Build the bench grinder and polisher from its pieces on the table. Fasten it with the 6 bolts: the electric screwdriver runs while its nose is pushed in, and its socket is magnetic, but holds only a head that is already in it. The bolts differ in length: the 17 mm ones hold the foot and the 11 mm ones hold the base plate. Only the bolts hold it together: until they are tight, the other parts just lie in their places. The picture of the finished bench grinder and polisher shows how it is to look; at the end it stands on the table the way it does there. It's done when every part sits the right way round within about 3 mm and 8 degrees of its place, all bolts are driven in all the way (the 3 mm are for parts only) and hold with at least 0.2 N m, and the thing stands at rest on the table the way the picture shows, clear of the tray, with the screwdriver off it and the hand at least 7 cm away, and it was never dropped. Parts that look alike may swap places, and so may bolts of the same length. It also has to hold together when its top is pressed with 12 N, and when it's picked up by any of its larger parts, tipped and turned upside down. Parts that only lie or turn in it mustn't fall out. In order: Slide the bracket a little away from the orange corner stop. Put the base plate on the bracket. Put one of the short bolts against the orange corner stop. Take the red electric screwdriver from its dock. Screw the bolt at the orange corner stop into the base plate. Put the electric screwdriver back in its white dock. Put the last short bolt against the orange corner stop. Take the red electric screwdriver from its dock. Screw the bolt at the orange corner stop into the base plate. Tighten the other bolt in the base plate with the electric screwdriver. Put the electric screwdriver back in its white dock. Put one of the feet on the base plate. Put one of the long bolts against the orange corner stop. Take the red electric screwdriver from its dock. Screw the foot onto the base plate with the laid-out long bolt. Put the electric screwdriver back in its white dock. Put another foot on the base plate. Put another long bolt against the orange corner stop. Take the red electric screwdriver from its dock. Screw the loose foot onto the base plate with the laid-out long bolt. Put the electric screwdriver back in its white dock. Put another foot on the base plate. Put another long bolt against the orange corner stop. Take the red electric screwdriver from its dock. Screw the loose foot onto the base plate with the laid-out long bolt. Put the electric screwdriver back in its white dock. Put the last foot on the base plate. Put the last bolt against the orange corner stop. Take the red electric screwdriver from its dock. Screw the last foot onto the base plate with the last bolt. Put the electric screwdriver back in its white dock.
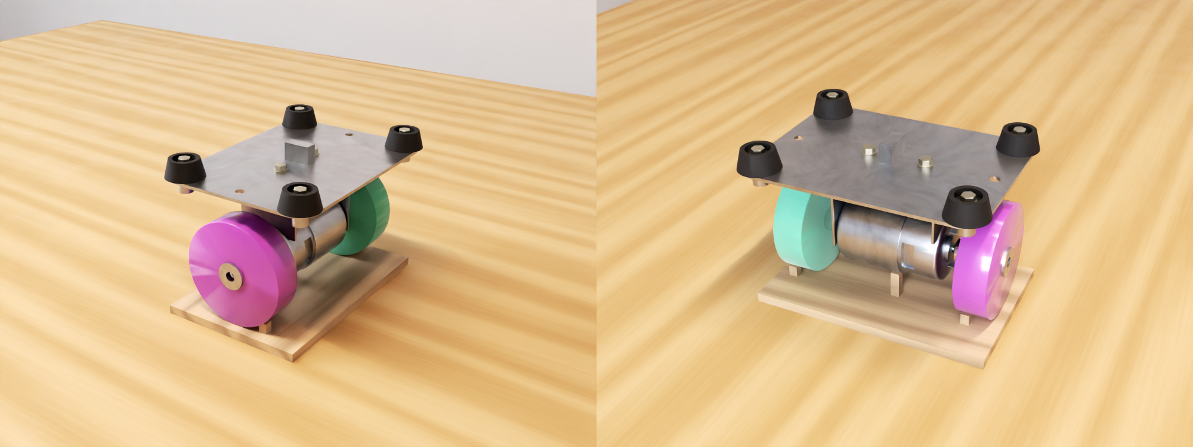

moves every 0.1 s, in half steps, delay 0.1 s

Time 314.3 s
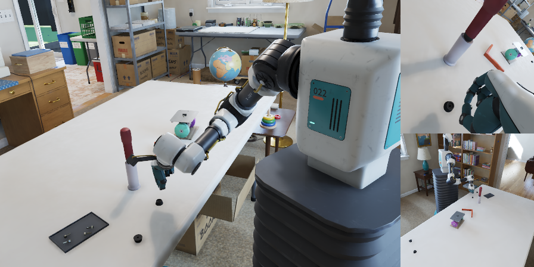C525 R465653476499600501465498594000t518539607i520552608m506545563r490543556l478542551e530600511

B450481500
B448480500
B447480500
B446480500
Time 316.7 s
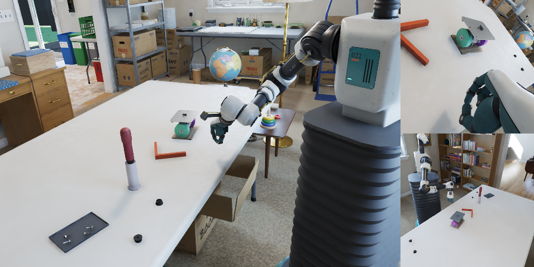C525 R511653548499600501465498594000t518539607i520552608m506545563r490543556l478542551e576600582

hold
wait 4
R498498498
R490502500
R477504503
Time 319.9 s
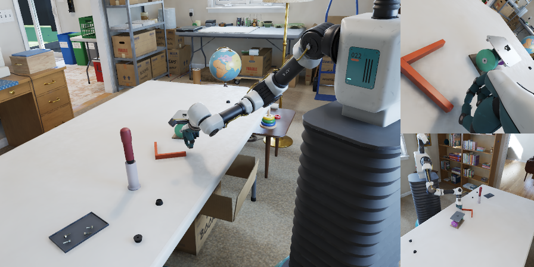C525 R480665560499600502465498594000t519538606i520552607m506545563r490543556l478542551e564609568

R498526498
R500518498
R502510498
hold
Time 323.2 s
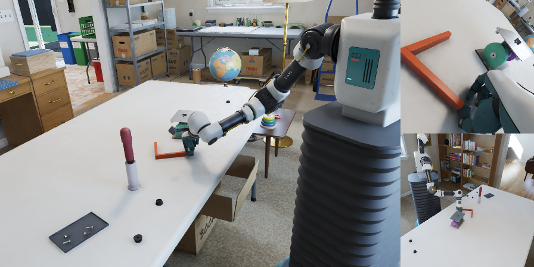C525 R480671560499600502465498594003t518533606i519560607m506543572r490540563l479539557e565613564

Rr500500502
Rr500500502
Rm500500501l500500501
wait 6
R502492500
R502486500
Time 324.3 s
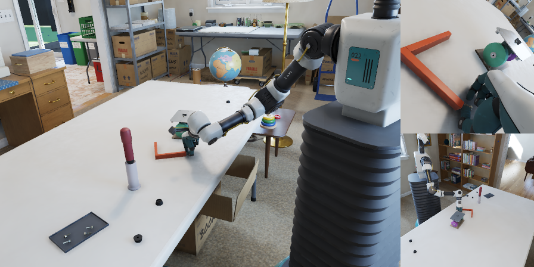C525 R480671560499600502465498594004t518533606i519561607m506544574r490540566l479539559e565612564

R502476500
R506464501
R510452502
R512450502
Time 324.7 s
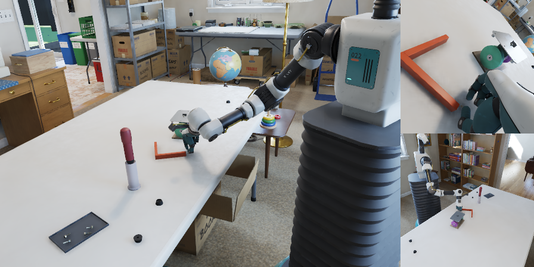C525 R481666560499600502465498594004t518533606i519561607m506544574r490540566l479539559e565608569

R510458500
R506472499
R504486499
hold
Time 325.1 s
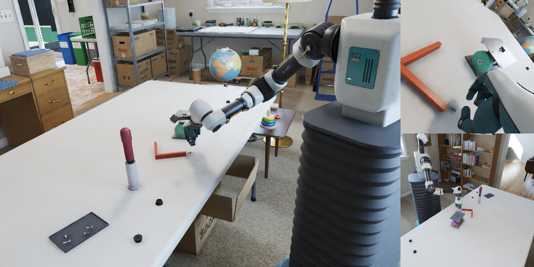C525 R482659560499600502465498594004t518533606i519561607m506544574r490540566l479539559e563602574

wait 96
Ri499500501
Rt500499502i499502504m500500501
Rt500490511i498513513m499499513
Rt499473518i501529517m498515536
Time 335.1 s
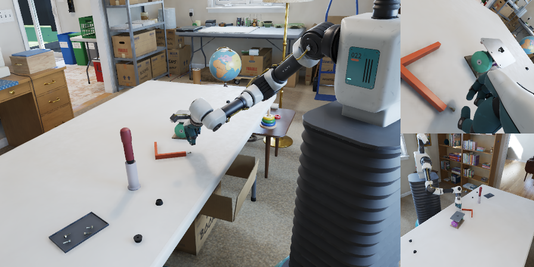C525 R483659560499600502465498594006t518532608i518563611m506543576r490540566l479539559e563602575

Rt499466514i503535511m497543546
Rt500471505i506526503m500554533
Rt498482499i505512499m502541512
Rt498490498i503506498m502525501
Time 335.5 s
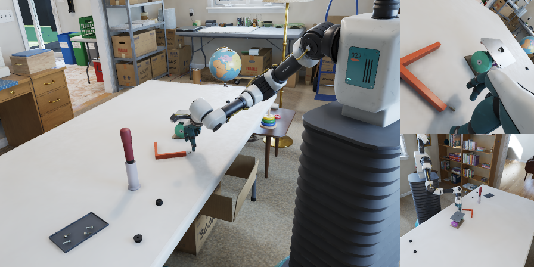C525 R483659560499600502465498594085t517495624i521602625m504590625r490540566l479539559e563602575

hold
Ri501503499
Rt500499500
hold
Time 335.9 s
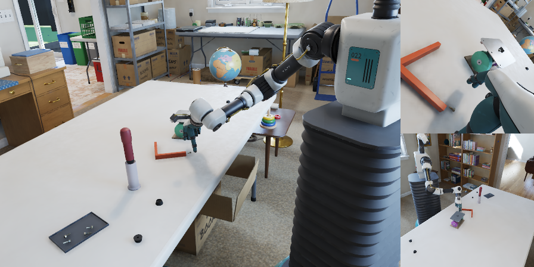C525 R483659560499600502465498594096t515488623i524606624m506606625r490540566l479539559e563602575

hold
Rt500502501i500498501m500498500
R497494495500498500500t500506501i500494501m500494500
R494488491498496500500t500506501i500493501m500493500
R483480482496492499500t500514501i500486501m500487500
R469472471494486501500i500487500m500487500
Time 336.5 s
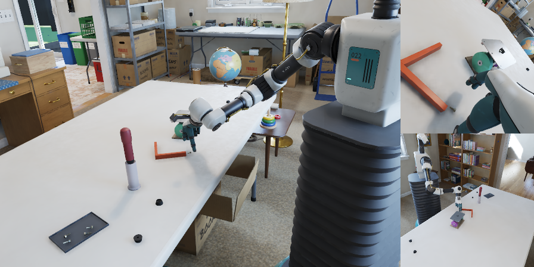C525 R482658559499600501463499593091t515493624i524599625m506600625r490540566l479539559e562602574

R458464457492480500500i500490500m500489500
R448454446487476502500
R443448441487472502500t500502498
R439442441489468502500t500499500i500497500m500497500
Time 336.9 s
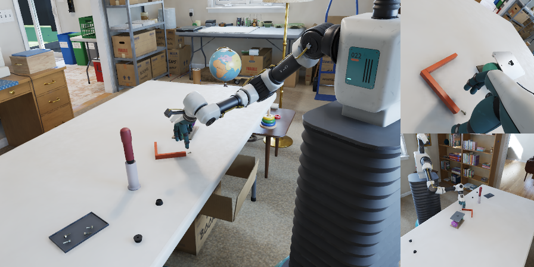C525 R472650550499600494450505586067t515504625i524587625m506587625r490540566l479539559e556602569

R441442439489466504500t501511500i499492500m500492499r500500498l500500498
R441436437489464504500t501521499i499489499m500489498r500500497l501500497
R443432439491462504500t501518499i499492500m500493499r500500497
R444430442493460507500t499492499i501508500m500507501r500500502l500500502
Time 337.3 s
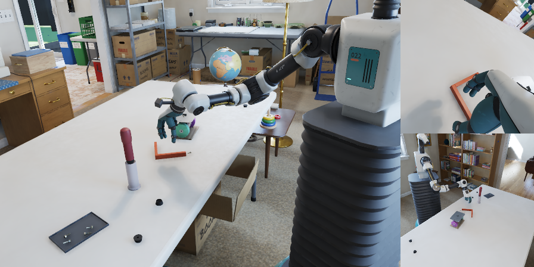C525 R459638537500599486429510570043t516519624i523577625m506577624r490540564l479539557e548602561

R447428440494456507500t499485500r500500502l500500502
R451428441496456507500i501508500r500500502
R455426440498454508500r500500501l500500501
R457428440500452508500
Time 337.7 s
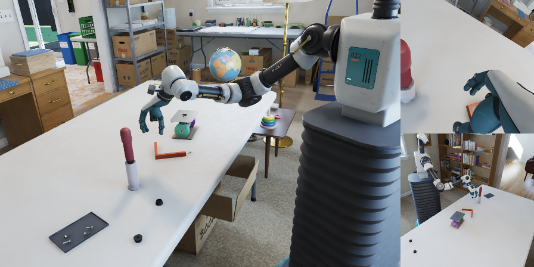C525 R447623525501599483411509544063t515508624i524586625m506586625r490540565l479539559e539600551

R461432443502450511500
R464436444504450511500
R468442447506450511500
R474448446508450510500
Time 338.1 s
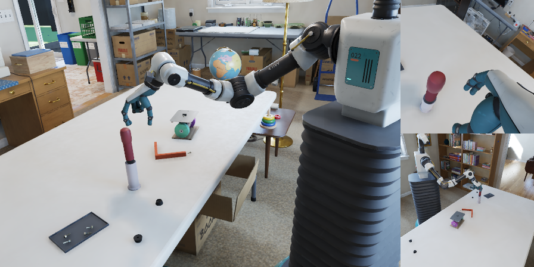C525 R439610513501599485400502509064t515507624i524586625m506586625r490540566l479539559e531596540

R480458447508452510500
R484470448508454510500
R489488455506462509500
R491504463507470507500
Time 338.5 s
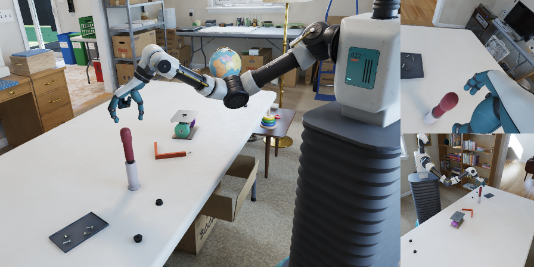C525 R434603502498600491403496475064t515507624i524586625m506586625r490540566l479539560e526592530

R497526477505480505500
R500544488501488504500
R503558495
R502564498
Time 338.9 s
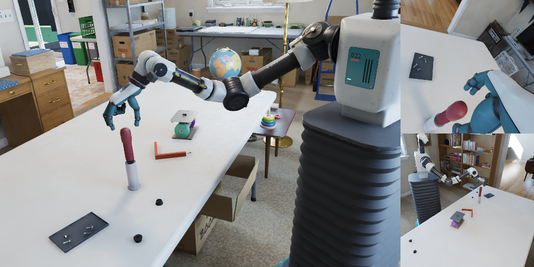C525 R432610498496600494408494462064t515507624i524586625m506586625r490540566l479539560e528595529

R502558500
R504550501
R506536501
R506524499
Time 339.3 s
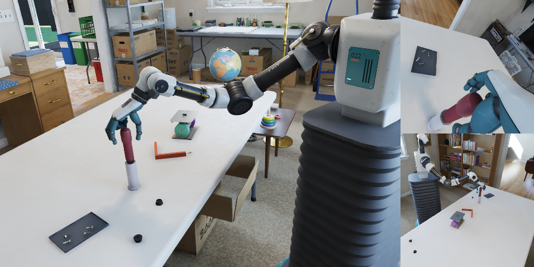C525 R432623498496600493407494463064t515507624i524586625m506586625r490540566l479539560e531599530

R504510499
hold
R502498500
hold
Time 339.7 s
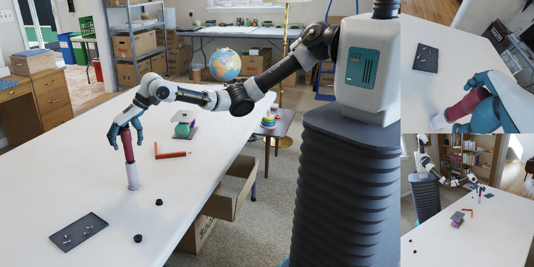C525 R433625498496600493407494463064t515507624i524586625m506586625r490540566l479539560e532600530

hold
hold
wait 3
R504496501
R508498502
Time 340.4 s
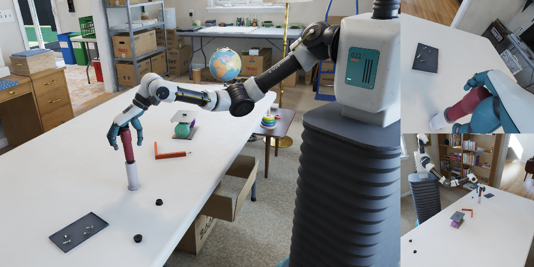C525 R433626498496600493407494463064t515507624i524586625m506586625r490540566l479539560e532600530

R510502500502500502500
R508504500
R504504499
R502504500
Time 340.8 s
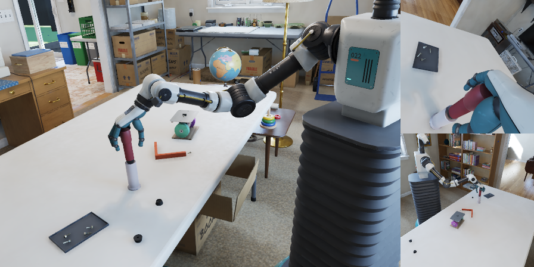C525 R433627498495600494408493463064t515507624i524586625m506586625r490540566l479539560e533601531

R502504498
R502502498
R504502499
R504502501
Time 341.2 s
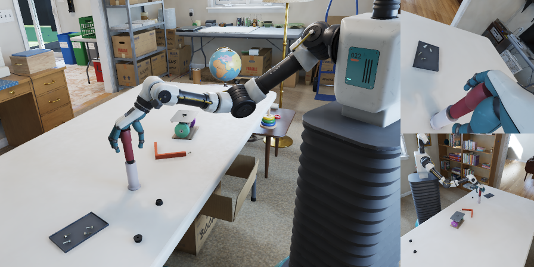C525 R433628498495600494408493463064t515507624i524586625m506586625r490540566l479539560e533601530

R504504501
R502504500
R502504500
R502496498
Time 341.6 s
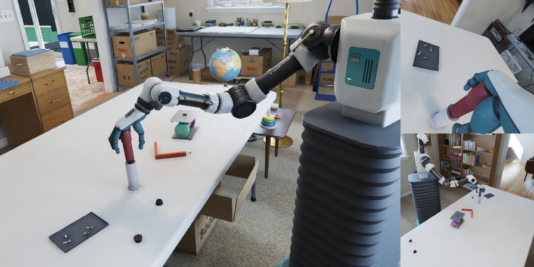C525 R433629498495600494408493463064t515507624i524586625m506586625r490540566l479539560e533602530

hold
hold
R504496501
hold
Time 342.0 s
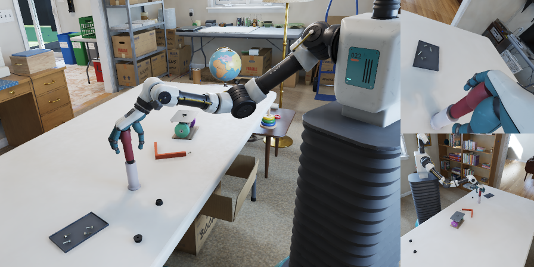C525 R433629498495600494408493463064t515507624i524586625m506586625r490540566l479539560e533602530

hold
hold
Rt500507500i500494500m500494500
Rt500513500i500488500m500488500
Rt500513500i500488500m500488500
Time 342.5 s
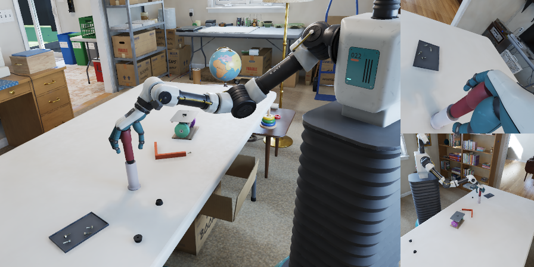C525 R433629498495600494408493463051t515514624i524580625m506580625r490540566l479539560e533602530

Rt501500500i500501500m500501500
Rt500502500i499502500m500503500r500500498l500500499
Rt501510498i499498499m500499499r500500497l500500497
Rt501517497i499492499m500493498r500500497l501500497
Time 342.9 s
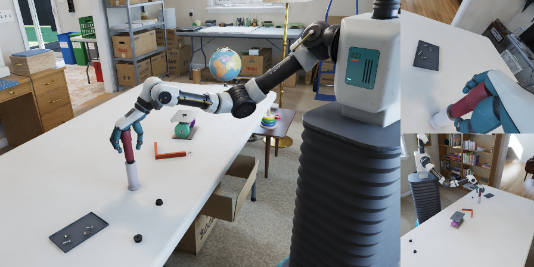C525 R433629498495600494408493463041t515521624i523577625m506577625r490540564l479539558e533602530

Rr500500497l501501497
Rt501514496i500489498m500489498r500500497l501501498
Rt501513497r500500497l500500498
Rt500512497i500494499m500492499r500500497l500500498
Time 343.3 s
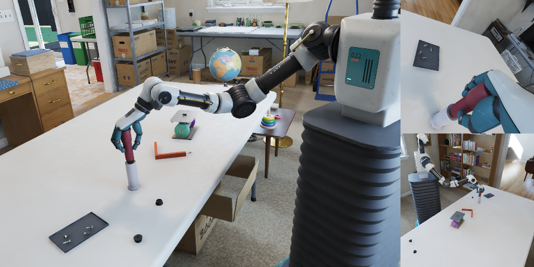C525 R433629498495600494408493463024t516530622i523568624m506570624r490540561l479540555e533602530

Rt500508498i500497500m500494499l500500498
Rt500509498r500501497l500501498
Rt501514496i499494499m500492498l500501498
Rt501515496m500491498
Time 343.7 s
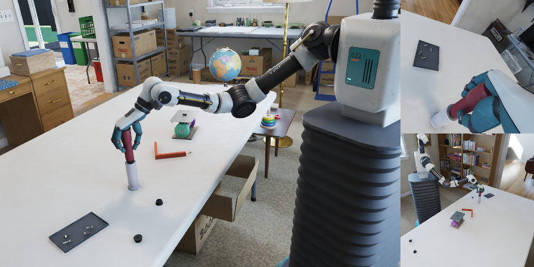C525 R433629498495600494408493463023t516530623i524568624m506569624r490541557l479541552e533602530

Rt501517495i499492499m500490498r500501499l500501499
Rm500490497
Rr499501499
Rm500490497r499501499
hold
hold
hold
Rr500501500
hold
hold
hold
hold
hold
hold
hold
Rt502518494
hold
hold
hold
hold
Rm500489496
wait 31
R502490498
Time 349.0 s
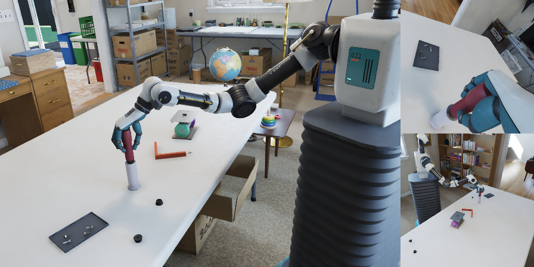C525 R433629498495600494408493463023t516530623i524567625m506569625r490543556l478542551e533602530

R502480498
R502460498
R502440500
R504424501
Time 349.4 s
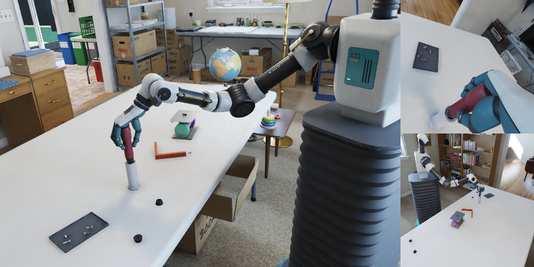C525 R433623498495600494408493463023t517530623i524567625m506568624r490543556l478542551e532600531

R504414499
R502410498
R502410498i498494498
R504418501502498502500
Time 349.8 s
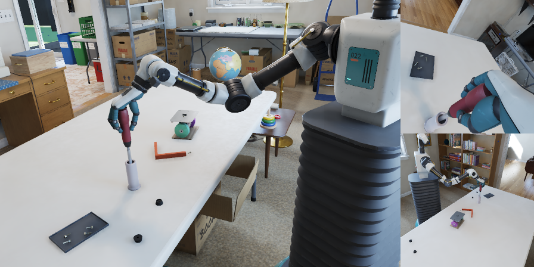C525 R433606498495600494407493463023t517530623i523567625m506568625r490543556l478542551e527594529

R504428501505494507500
R506446501510486512500
R508464502515480517500t500517495
R510482502518474524500
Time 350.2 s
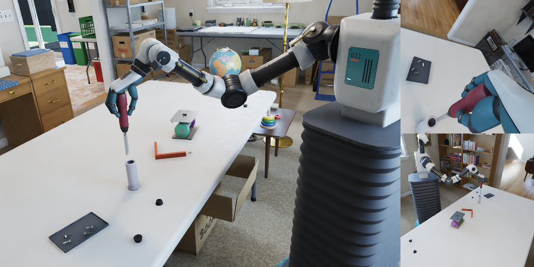C525 R433595498487599500412488454023t517530623i523567625m506568624r490543556l478542551e526591530

R510496500523470529500
R515506499525466529500
R517508495527466530500t499518494i500494499
R520510494527466528500
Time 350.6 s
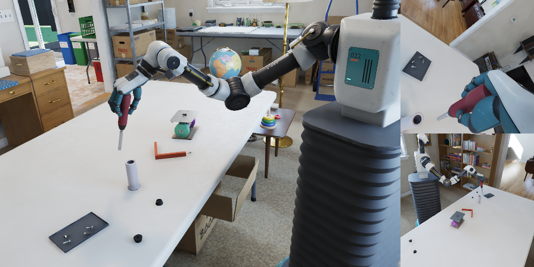C525 R435596499466593511429482432023t517530624i523567625m506568624r490543556l478542551e530597536

R522514490527464528500
R525516489527464528500
R529518488527464526500
R533522488527464526500
